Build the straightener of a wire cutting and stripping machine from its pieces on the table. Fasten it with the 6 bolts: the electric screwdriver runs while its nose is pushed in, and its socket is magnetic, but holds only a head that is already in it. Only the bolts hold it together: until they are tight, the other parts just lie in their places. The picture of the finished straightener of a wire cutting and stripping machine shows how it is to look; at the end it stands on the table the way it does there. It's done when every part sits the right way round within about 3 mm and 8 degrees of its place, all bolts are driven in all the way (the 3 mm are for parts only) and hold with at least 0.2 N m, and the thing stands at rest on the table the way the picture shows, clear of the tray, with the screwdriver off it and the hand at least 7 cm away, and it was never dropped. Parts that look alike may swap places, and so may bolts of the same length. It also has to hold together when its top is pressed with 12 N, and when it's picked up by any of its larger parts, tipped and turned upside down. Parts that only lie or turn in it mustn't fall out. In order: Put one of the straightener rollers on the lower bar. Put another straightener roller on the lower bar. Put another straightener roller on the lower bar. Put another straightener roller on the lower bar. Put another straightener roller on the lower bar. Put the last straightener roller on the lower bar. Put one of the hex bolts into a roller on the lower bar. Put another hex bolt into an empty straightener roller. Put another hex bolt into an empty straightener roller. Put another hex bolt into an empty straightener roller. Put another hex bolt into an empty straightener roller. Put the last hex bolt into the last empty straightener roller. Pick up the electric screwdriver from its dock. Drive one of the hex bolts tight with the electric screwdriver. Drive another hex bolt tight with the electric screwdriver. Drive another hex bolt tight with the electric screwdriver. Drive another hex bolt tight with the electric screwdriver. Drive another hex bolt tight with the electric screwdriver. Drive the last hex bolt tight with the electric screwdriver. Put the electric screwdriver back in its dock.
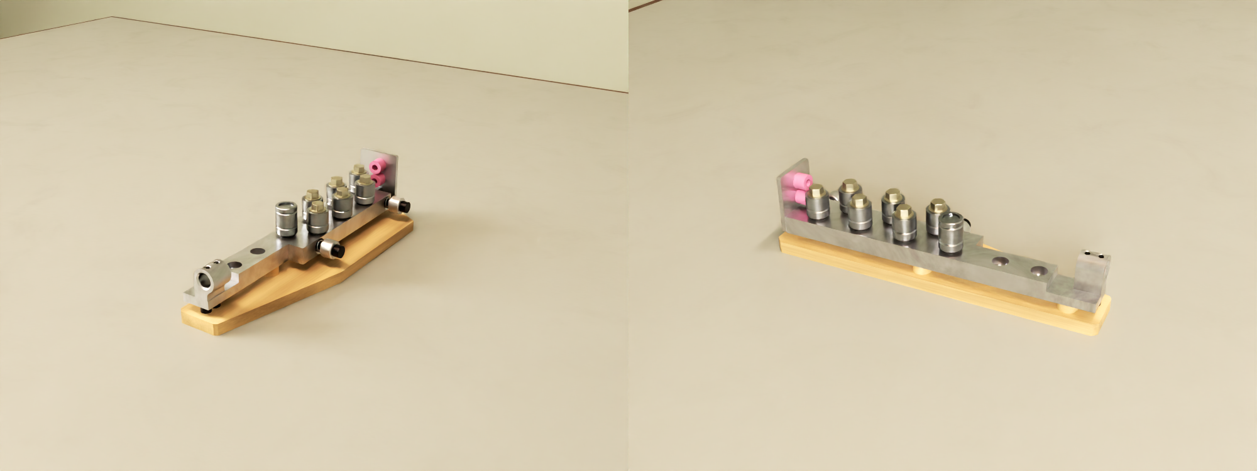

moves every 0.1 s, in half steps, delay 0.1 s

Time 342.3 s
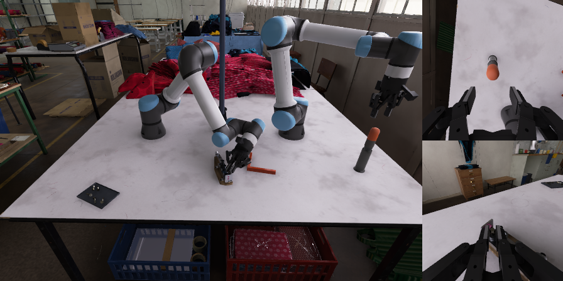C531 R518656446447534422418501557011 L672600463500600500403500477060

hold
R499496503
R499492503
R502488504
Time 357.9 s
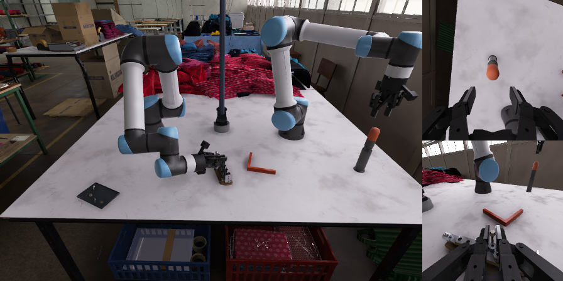C531 R511650458583521551552499415011 L672600463500600500403500477060

R500508500
R500506500
R500504500
R500504500
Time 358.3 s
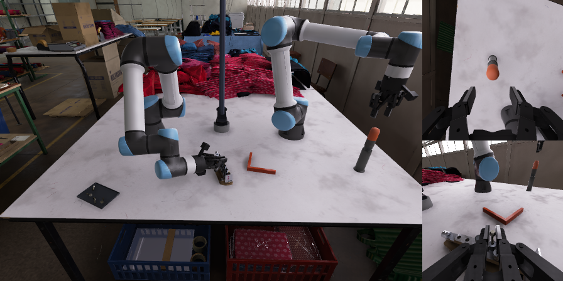C531 R511651458583521551552499415011 L672600463500600500403500477060

hold
R500502500
R500502500
R500504500
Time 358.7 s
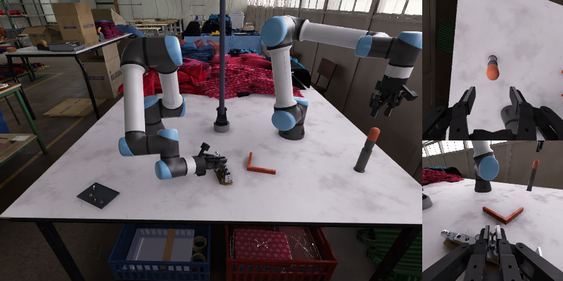C531 R511652458583521551552500415011 L672600463500600500403500477060

R500504500
R500504500
R500506500
R500510500
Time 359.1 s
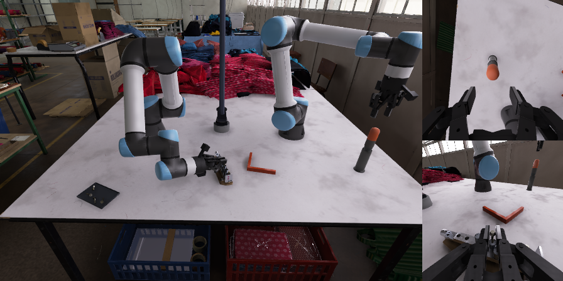C531 R511653458583521551552499415011 L672600463500600500403500477060

R500510500
R500510500
R500510500
R498510501
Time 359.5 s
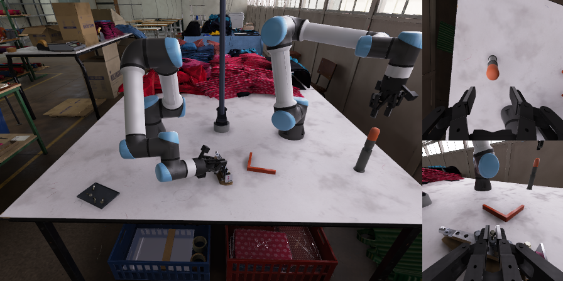C531 R511655458583521551552499415011 L672600463500600500403500477060

R500508500
R500506500
hold
hold
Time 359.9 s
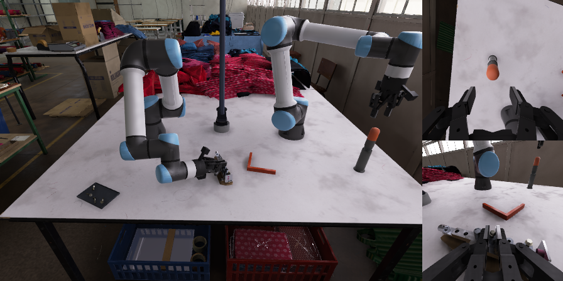C531 R510656458583521551552499415011 L672600463500600500403500477060

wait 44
R500500500500500500506
hold
hold
hold
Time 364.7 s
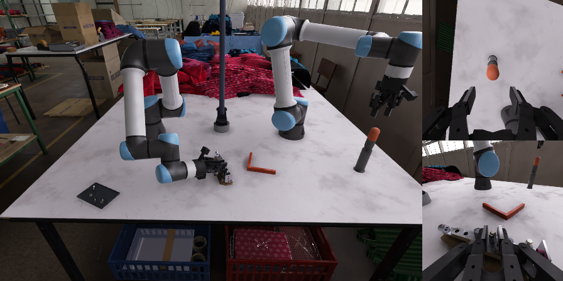C531 R510656458583521551552499415017 L672600463500600500403500477060

R500498500
R497492499
R494488497
R490486494
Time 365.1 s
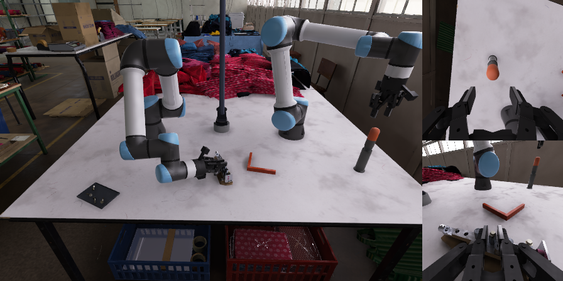C531 R510656458583521551552499415017 L672600463500600500403500477060

R487486493
R483482489
R469482485494500501503
R448486483483498502503
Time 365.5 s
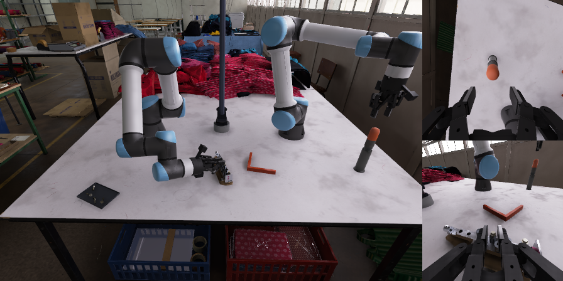C531 R507652457583521551552499415017 L672600463500600500403500477060

R425492479471494504500
R409498474461490507496
R400502470453488509500
R395504465451486510500
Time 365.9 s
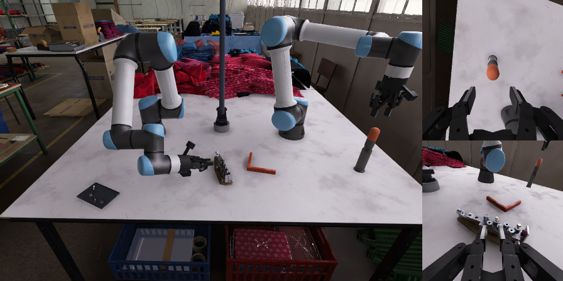C531 R492650452581534548555484418020 L672600463500600500403500477060

R395504465452484512500
R394508468450482513500
R398510471453478514500
R396512472456476515500
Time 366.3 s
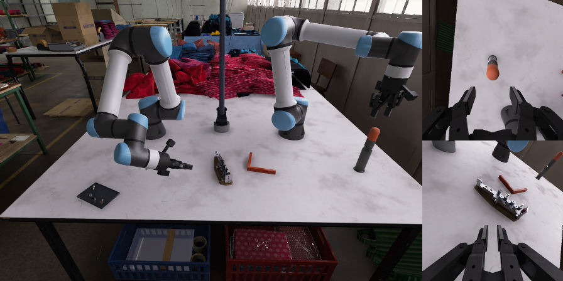C531 R467652444571558539567459438016 L672600463500600500403500477060

R396510472457476516500
R395508470457474516500
R393506466458472518500
R393506464458470520500
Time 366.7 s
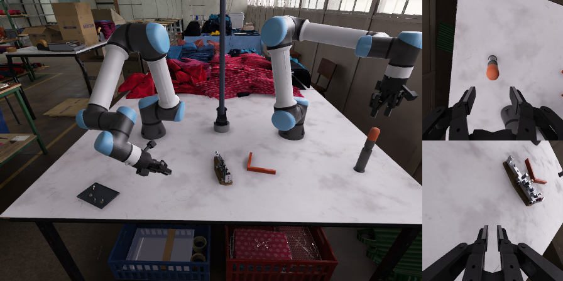C531 R444654438558576529581452466016 L672600463500600500403500477060

R393506466461470521500
R394508471464468522500
R394508471465466523500
R396510472466466525500
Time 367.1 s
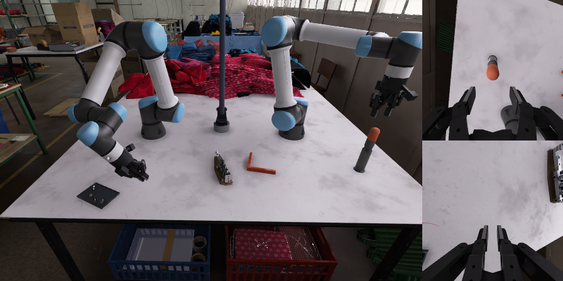C531 R421655431541590517591459499016 L672600463500600500403500477060

R392510472469466528500
R389510475470464529500
R392508476472464528500
R398506475477466528500
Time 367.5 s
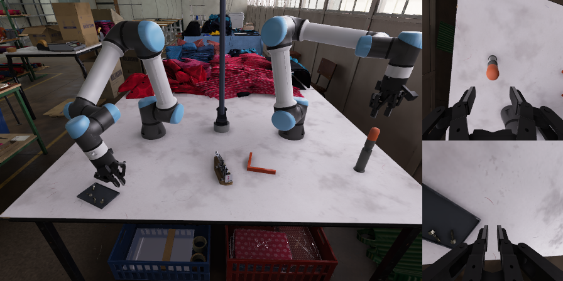C531 R400656426523597505594476526016 L672600463500600500403500477060

R408504472482472526500
R424504473485478519500
R444504480490486512500
R468502490
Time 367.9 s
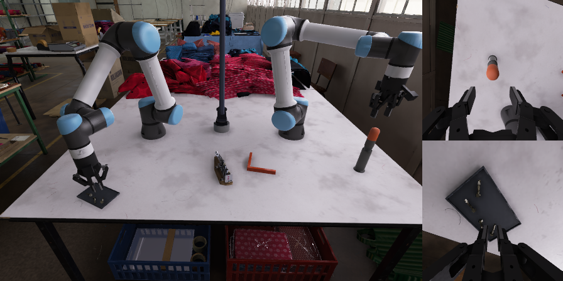C531 R379657420506600494587498549016 L672600463500600500403500477060

R484500495
R494500497499500503500
hold
hold
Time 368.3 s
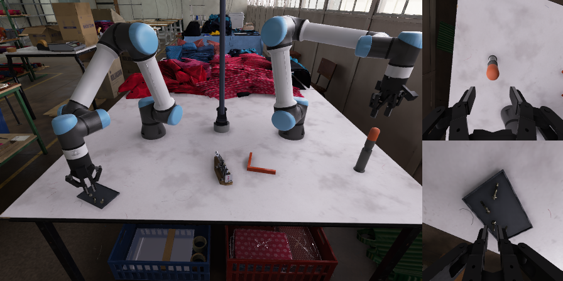C531 R375657419504600493587500550016 L672600463500600500403500477060

hold
hold
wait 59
R501506502
R503514501
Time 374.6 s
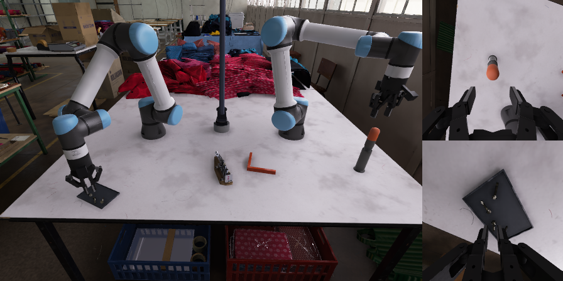C531 R376658419504600493587500550016 L672600463500600500403500477060

R503522501
R503530501
R503530501
R503524501
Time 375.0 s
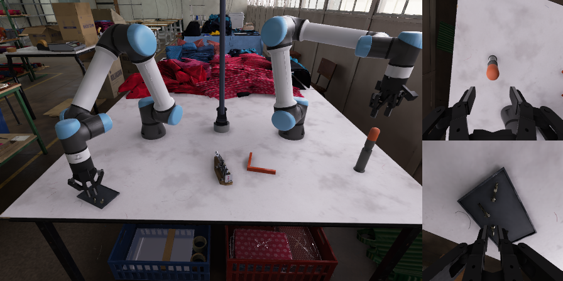C531 R376663419504600493587500550016 L672600463500600500403500477060

R500516500
R500512500500500500494
R500508500
R500504500
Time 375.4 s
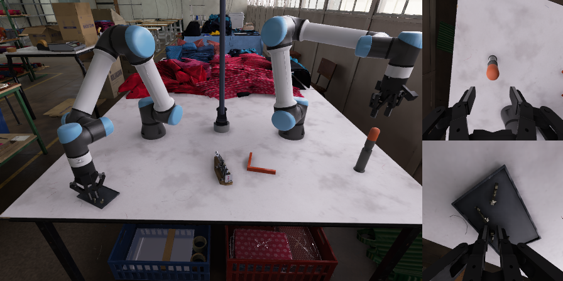C531 R376666419504600493587500550011 L672600463500600500403500477060

R500502500500500500497
hold
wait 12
R500498500
R500490500
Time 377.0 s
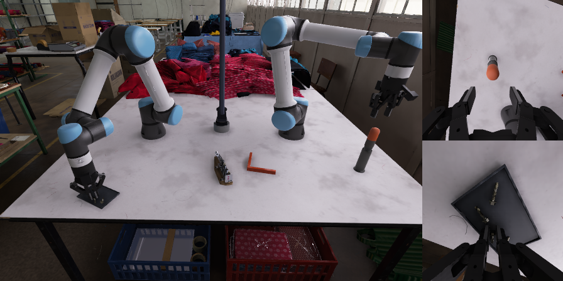C531 R376666419504600493587500550011 L672600463500600500403500477060

R499482498
R499476498
R503470501
R512456505503504496500
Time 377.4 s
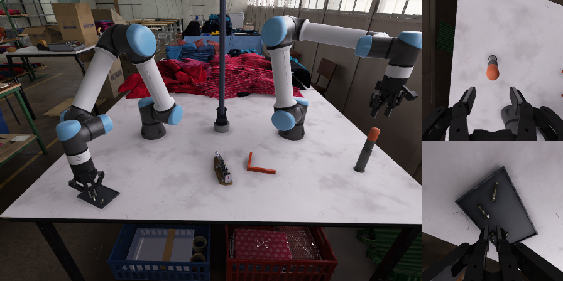C531 R377661419504600493587500550011 L672600463500600500403500477060

R531450511507510492500
R559452516514522484500
R582462522519530476500
R597468525524534473500
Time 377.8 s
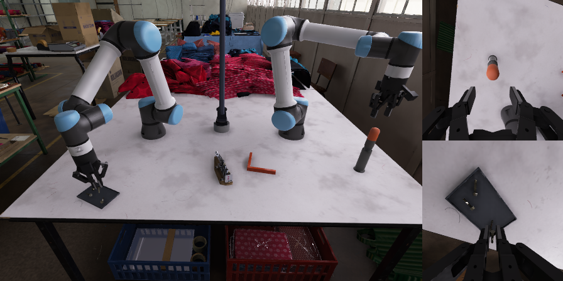C531 R386652422512599498591489539011 L672600463500600500403500477060

R603474527526534472500
R605480528527534474500
R608486528530534475500
R607490527532532476500
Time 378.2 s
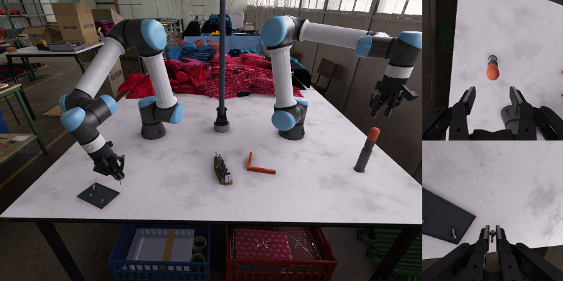C531 R411647428533593512594466507011 L672600463500600500403500477060

R604490526532530476500
R604490526535530477500
R605490528538530477500
R602496529538528482500
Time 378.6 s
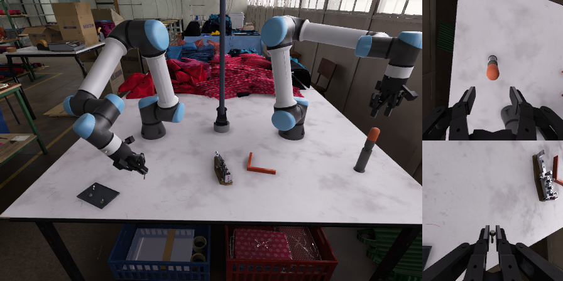C531 R433645434551582525586454477011 L672600463500600500403500477060

R607498531540528481500
R605498528541526483500
R606498525542524485500
R611498525543522484500
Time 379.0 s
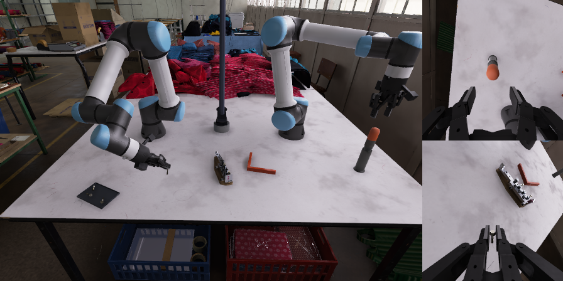C531 R453644439564569535575455451011 L672600463500600500403500477060

R612500526544522485500
R607500527545520487500
R606500529545518487500
R605502528545516487500
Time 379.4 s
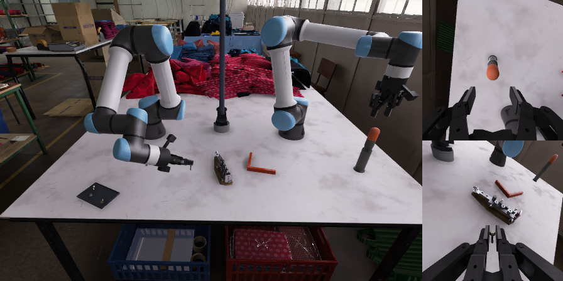C531 R479644446576547545561472426011 L672600463500600500403500477060

R604506524546514489500
R596512523547510491500
R585516523540508490500
R566516517528506492500
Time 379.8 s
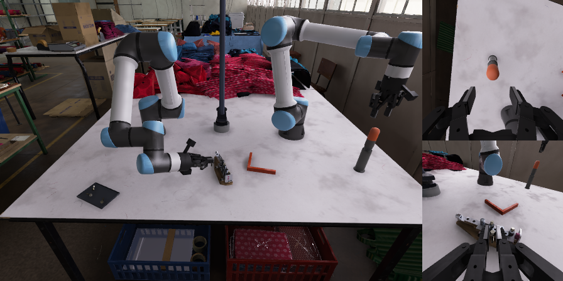C531 R500646451582526551554494416011 L672600463500600500403500477060

R548512513516504496500
R532508508
R518506504504502498500
hold
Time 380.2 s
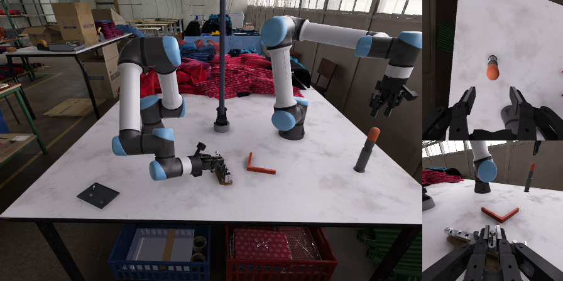C531 R508648453583521551552500415011 L672600463500600500403500477060

R501500502500500500500
hold
R500500500
hold
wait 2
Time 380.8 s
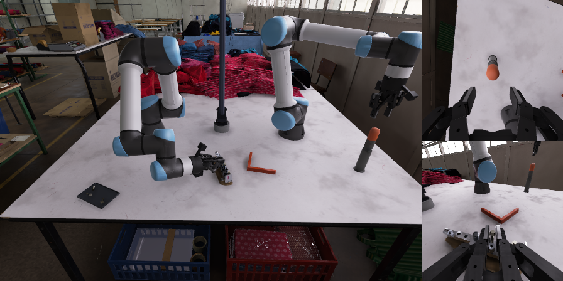C531 R508648453583521551552500415011 L672600463500600500403500477060

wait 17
R501502502
R501504502497500499500
R500506504
R500506504496500500500
R501508502
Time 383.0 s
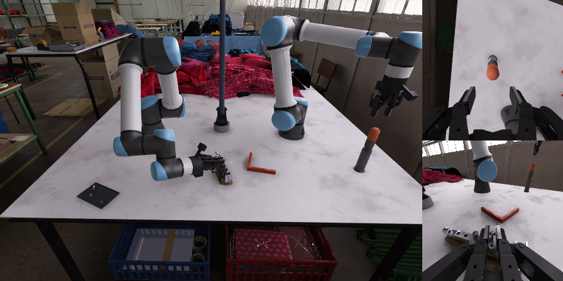C531 R508649454583521551552498415011 L672600463500600500403500477060

R500510500
R500510500
R500506500
R500504500
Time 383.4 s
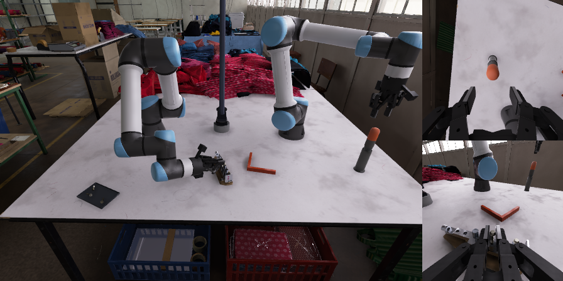C531 R508651454583522551552497415011 L672600463500600500403500477060

R500504500
hold
R500502500
R500502500
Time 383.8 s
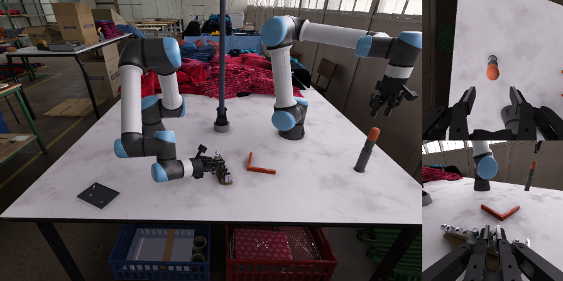C531 R508652454583522551552497415011 L672600463500600500403500477060

R500504500
R500504500
R500500500
hold
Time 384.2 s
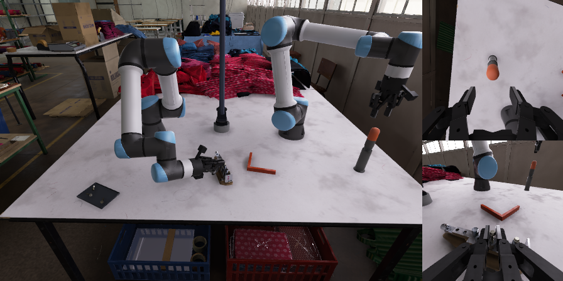C531 R508652454583522551552497415011 L672600463500600500403500477060

hold
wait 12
R500496500
R500494500
R501494502
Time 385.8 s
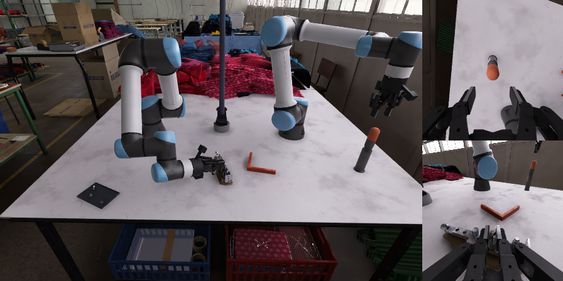C531 R508652454583522551552497415011 L672600463500600500403500477060

R502498504
hold
R500502500
R500504500
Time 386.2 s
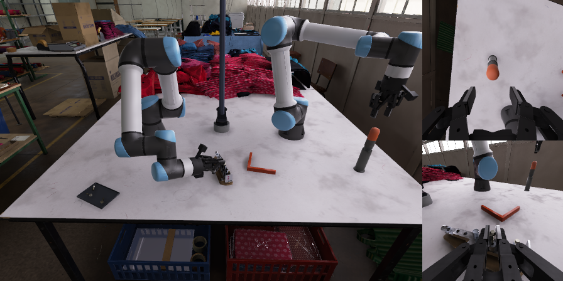C531 R508651454583522551552497415011 L672600463500600500403500477060

hold
R500502500
R500502500
R500504500
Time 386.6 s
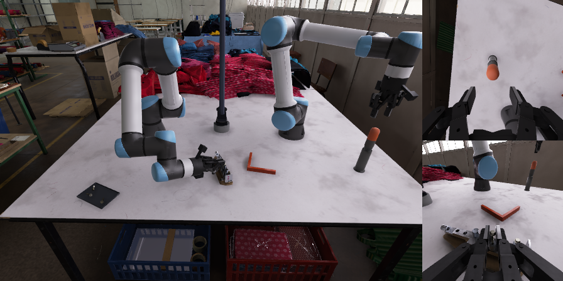C531 R508652454583522551552497415011 L672600463500600500403500477060

hold
R500500500
hold
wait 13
R500496500
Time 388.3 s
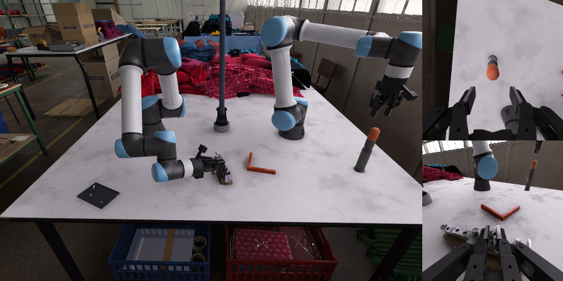C531 R508652454583522551552497415011 L672600463500600500403500477060

R500494500
R499494498
hold
R499500498
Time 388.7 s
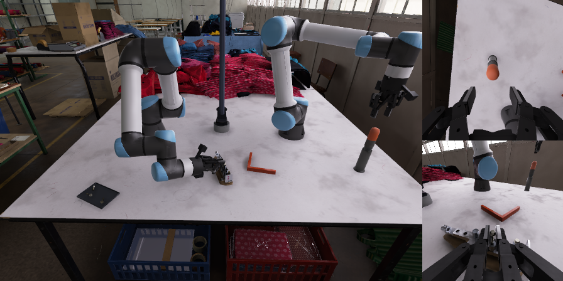C531 R508651454583522551552497415011 L672600463500600500403500477060

R500502500
R500504500
hold
R500504500
hold
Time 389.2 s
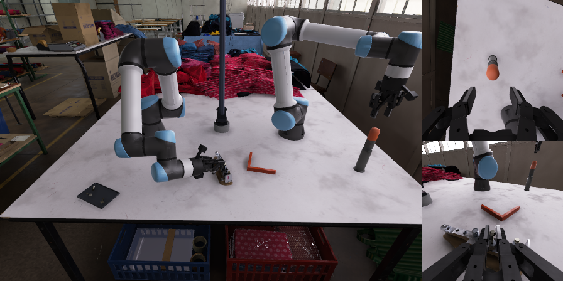C531 R508651454583522551552497415011 L672600463500600500403500477060

hold
R500502500
R500504500
R500506500
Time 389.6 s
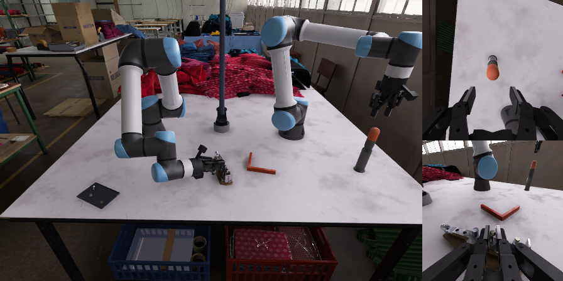C531 R508652454583522551552497415011 L672600463500600500403500477060

R500508500
R500510500
R497510499
R497510499
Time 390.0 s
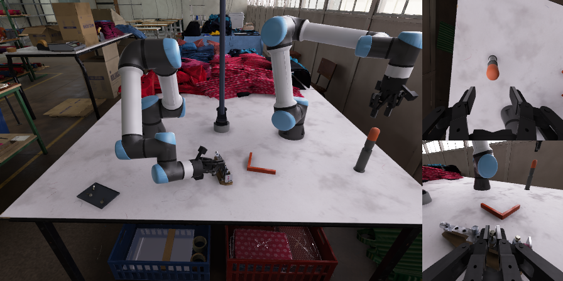C531 R508654454583522551552497415011 L672600463500600500403500477060

R497510499
R500510500
R500508500
hold
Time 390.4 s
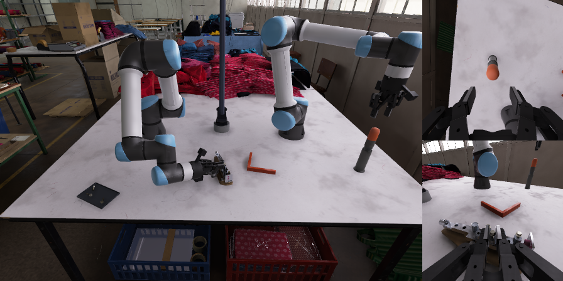C531 R508656454583522551552497415011 L672600463500600500403500477060

R500502500
hold
hold
hold
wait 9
